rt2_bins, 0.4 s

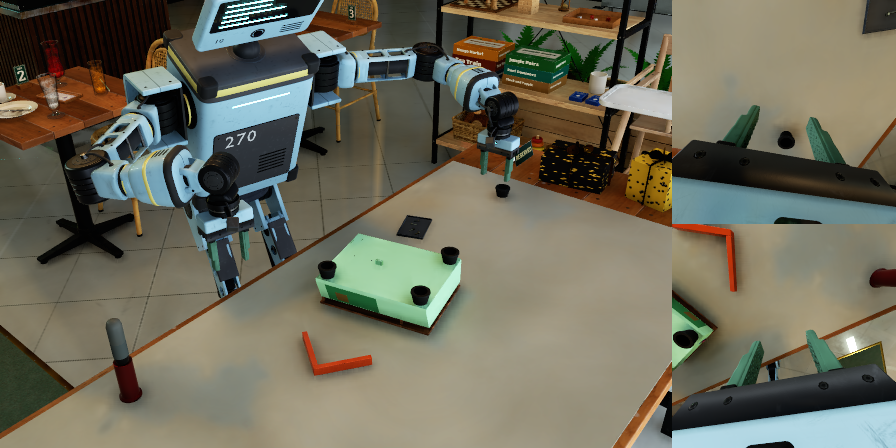R 522 -297 231, 0 0 -100, 0 -100 0, 60. L 441 591 135, 0 0 -100, -97 -26 0, 66. Base. Camera 1729 -794 1060, -73 47 -51, 56 83 -4

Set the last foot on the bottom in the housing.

0 128 128 128 128 128 128 117 95 188 112 128 129 139 103 128 128 128
